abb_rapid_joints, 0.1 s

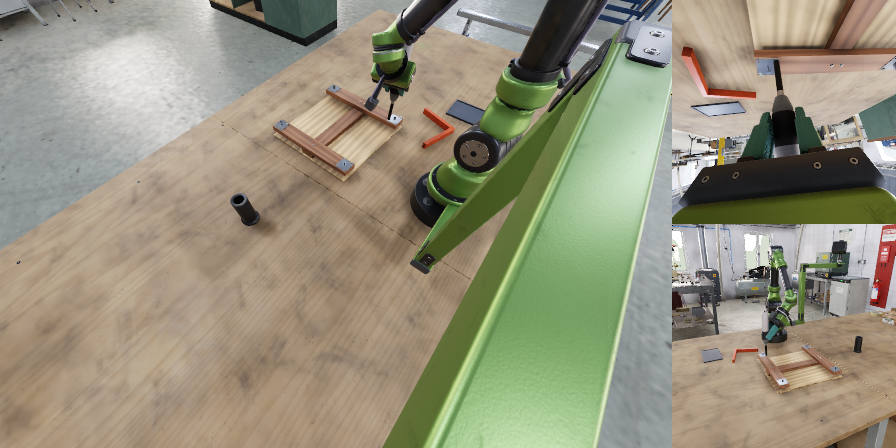R joints 12 1 8 140 -78 56 109, 279 -162 144, 13 -67 -73, 98 18 0, 32. Camera 19 449 527, 29 -37 -88, -79 -61 0
MoveAbsJ [11.6,1.0,7.9,139.5,-78.0,56.0,109.3], vmax, fine, tool0;
g_MoveTo 32.2;

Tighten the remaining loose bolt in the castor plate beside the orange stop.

MoveAbsJ [11.7,1.5,7.8,139.7,-78.3,55.6,109.9], vmax, fine, tool0;
g_MoveTo 22.4;
